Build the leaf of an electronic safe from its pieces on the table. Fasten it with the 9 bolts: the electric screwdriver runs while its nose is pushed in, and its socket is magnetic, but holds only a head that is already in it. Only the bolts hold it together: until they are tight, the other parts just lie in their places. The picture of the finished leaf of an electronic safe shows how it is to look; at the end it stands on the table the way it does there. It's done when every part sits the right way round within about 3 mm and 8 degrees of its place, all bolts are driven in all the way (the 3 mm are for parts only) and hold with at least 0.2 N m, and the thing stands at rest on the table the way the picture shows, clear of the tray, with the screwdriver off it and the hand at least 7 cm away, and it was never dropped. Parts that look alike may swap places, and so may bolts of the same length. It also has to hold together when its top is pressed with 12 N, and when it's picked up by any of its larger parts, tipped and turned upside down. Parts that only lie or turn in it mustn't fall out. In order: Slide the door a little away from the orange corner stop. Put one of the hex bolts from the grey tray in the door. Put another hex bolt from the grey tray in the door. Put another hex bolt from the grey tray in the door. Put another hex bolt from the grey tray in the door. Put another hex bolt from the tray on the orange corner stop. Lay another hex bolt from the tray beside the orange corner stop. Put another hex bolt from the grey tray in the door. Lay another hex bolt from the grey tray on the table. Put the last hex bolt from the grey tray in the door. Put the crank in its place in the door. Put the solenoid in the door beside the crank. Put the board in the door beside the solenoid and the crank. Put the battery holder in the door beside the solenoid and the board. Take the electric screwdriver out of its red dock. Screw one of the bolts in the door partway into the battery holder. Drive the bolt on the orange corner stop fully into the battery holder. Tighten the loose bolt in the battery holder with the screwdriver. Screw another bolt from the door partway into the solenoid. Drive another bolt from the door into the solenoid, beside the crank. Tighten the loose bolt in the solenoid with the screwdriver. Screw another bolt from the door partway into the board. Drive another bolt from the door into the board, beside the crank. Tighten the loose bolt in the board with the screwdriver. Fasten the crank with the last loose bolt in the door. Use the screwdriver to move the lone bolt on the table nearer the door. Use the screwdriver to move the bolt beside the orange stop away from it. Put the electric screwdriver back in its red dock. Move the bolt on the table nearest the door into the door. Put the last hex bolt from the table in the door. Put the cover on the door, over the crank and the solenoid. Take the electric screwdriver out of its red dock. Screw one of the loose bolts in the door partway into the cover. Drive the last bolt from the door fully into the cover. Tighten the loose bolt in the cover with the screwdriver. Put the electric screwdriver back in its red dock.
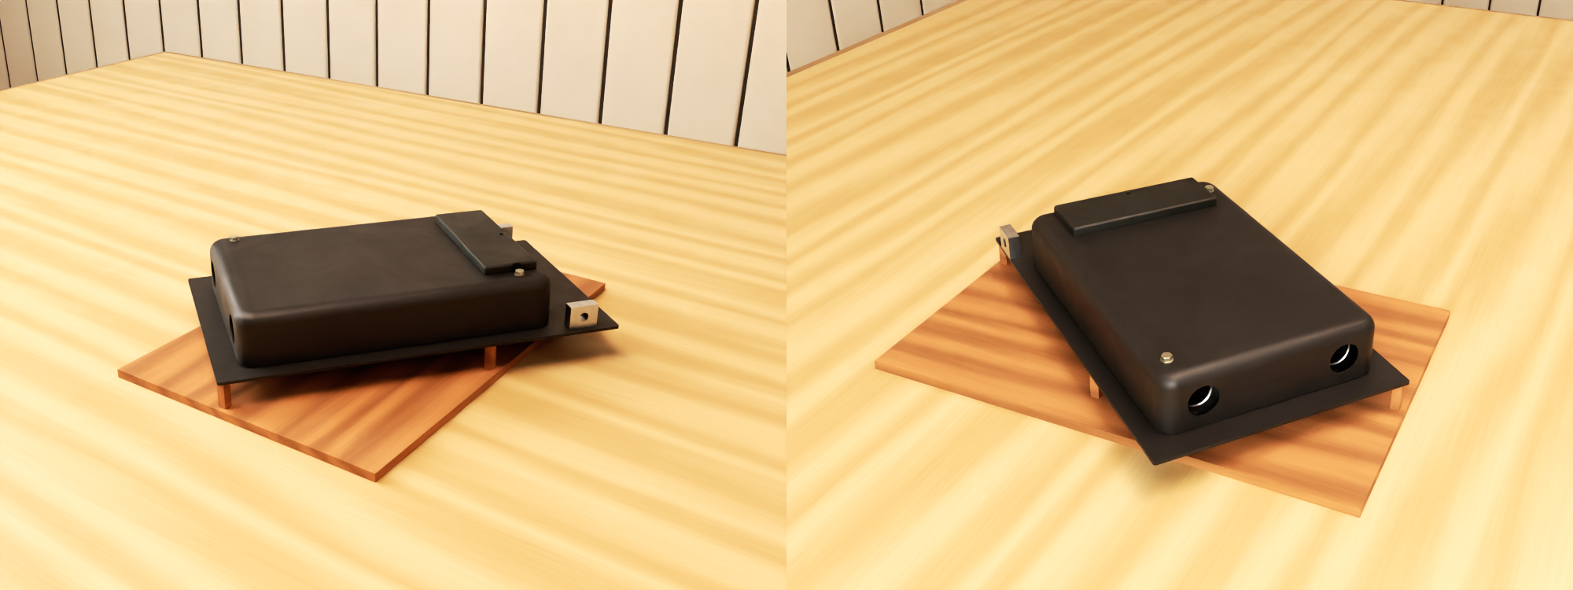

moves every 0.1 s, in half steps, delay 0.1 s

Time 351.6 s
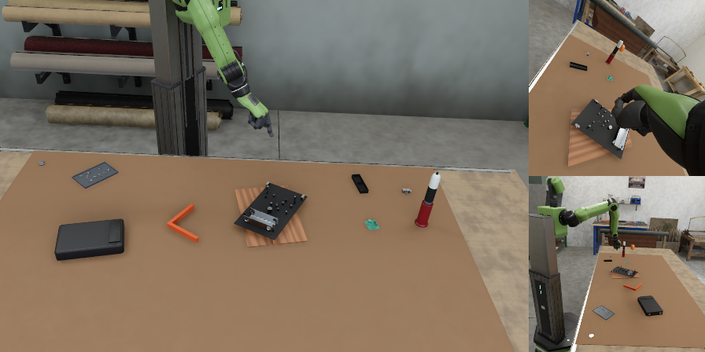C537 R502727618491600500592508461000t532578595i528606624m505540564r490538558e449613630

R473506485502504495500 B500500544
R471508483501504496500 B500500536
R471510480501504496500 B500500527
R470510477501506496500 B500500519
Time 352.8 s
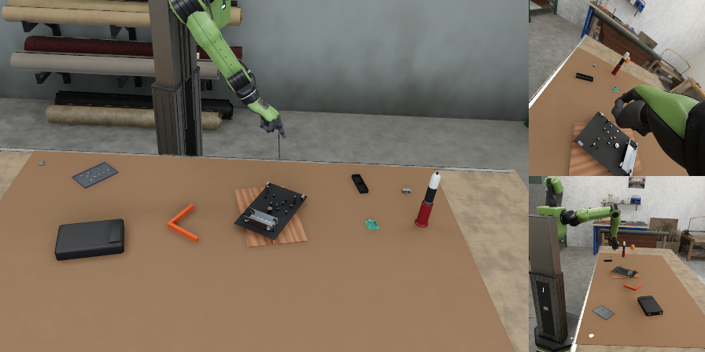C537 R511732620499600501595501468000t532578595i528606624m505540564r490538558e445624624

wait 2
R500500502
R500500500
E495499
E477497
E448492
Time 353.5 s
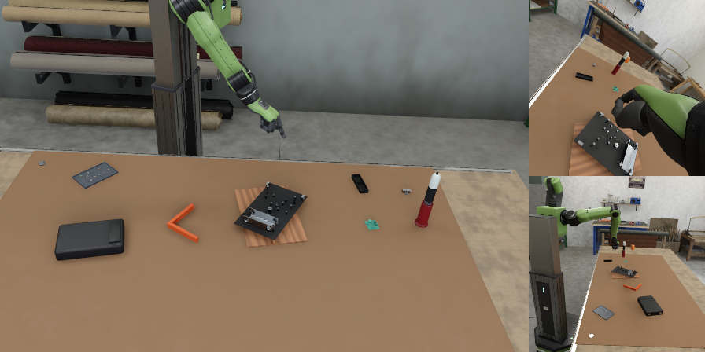C537 R511732620499600501595501468000t532578595i528606624m505540564r490538558e445624624

E413488
E383483
E361480
E351478
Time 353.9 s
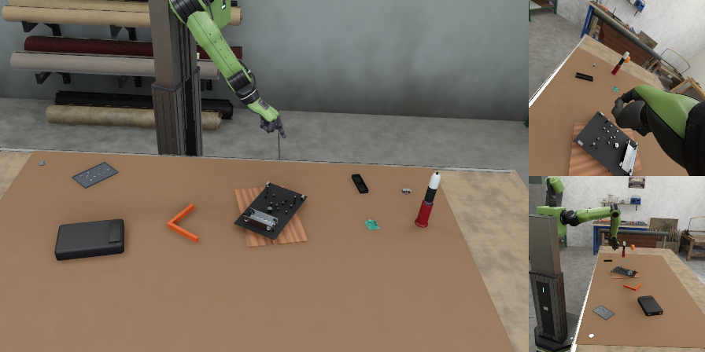C537 R511732620499600501595501468000t532578595i528606624m505540564r490538558e445624624

E355479
E372481
E400486
E436491
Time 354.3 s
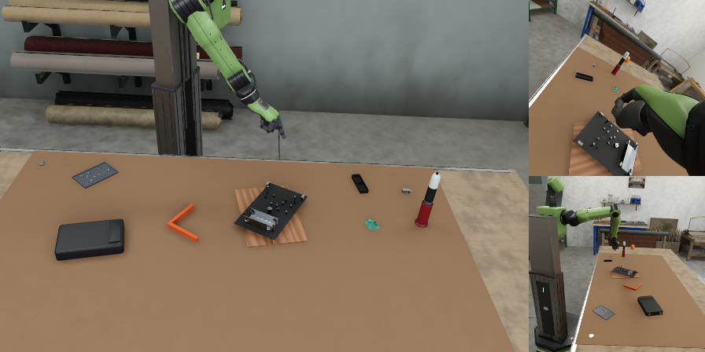C537 R511732620499600501595501468000t532578595i528606624m505540564r490538558e445624624

hold
hold
hold
hold
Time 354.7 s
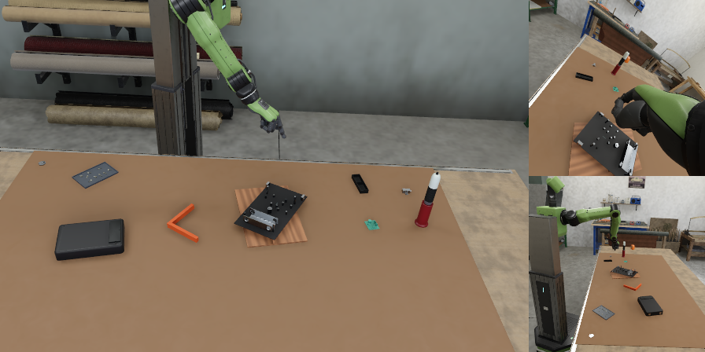C537 R511732620499600501595501468000t532578595i528606624m505540564r490538558e445624624

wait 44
R500496488498502498500
R499490465493508493500
R494484440488514487500
R484484419487518483500
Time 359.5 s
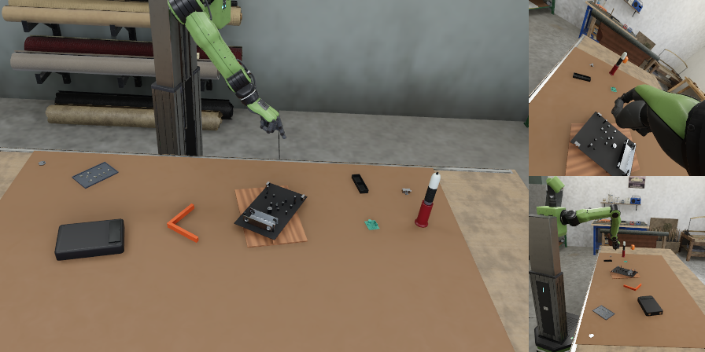C537 R511731617501600499594498466000t532578595i528606624m505540564r490538558e443625624

R475484405485522483500
R470484400483524482500
R463488402483526482500
R456496405485530485500
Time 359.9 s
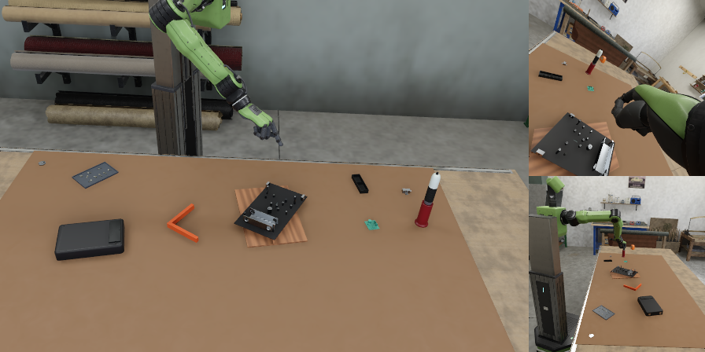C537 R507728598512598488587483453000t532578595i528606624m505540564r490538558e428633623

R447508411488532487500
R439518418490532490500
R435532429492534490500
R433544439493534493500
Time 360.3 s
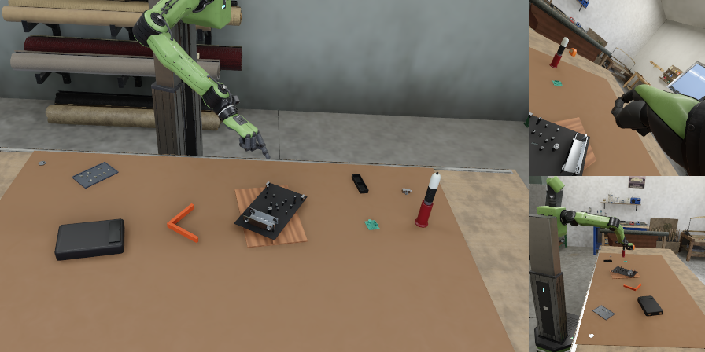C537 R497729579518596476573471438000t532578595i528606624m505540564r490538558e414647625

R436562456497534493500
R444576476501532496500
R454590495504530499500
R462596506508526502500
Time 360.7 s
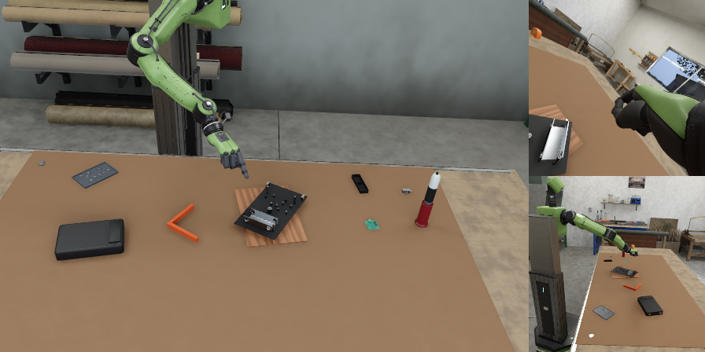C537 R483741569516594470554467423000t532578595i528606624m505540564r490538558e405668633

R471598521512524502500
R483594535514520503500
R491590543514518503500
R497582546514514503500
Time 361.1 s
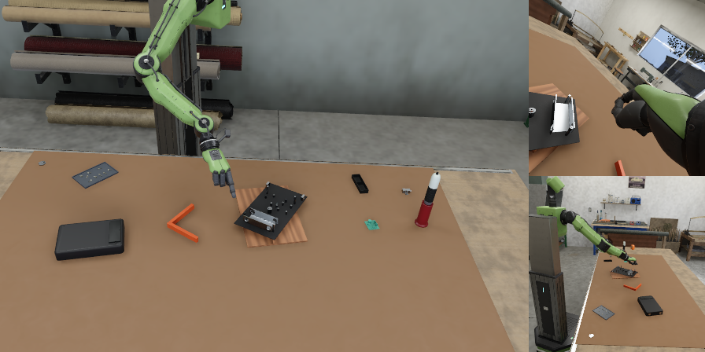C537 R476764574509597477539475411000t532578595i528606624m505540564r490538558e407692646

R502572547514510503500
R506560542512508502500
R505548534510506502500
R506536528508504502500
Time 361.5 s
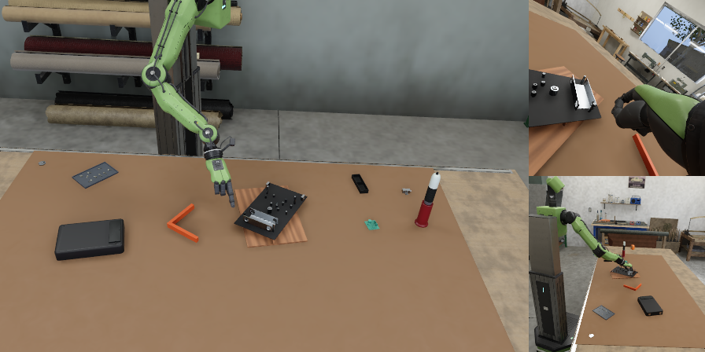C537 R477777583506599484533483407000t532578595i528606624m505540564r490538558e411700652

R504524519
hold
R502502502
R500500500500500500500
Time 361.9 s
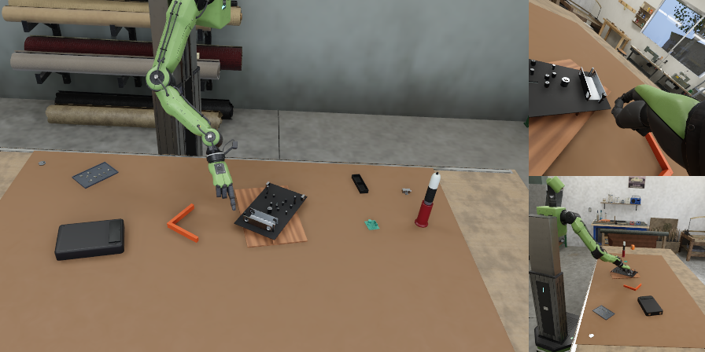C537 R477783587505599488532487406000t532578595i528606624m505540564r490538558e413704655

R500500500
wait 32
R498508502500496500500
R492520500500492500500
R488530500500488500500
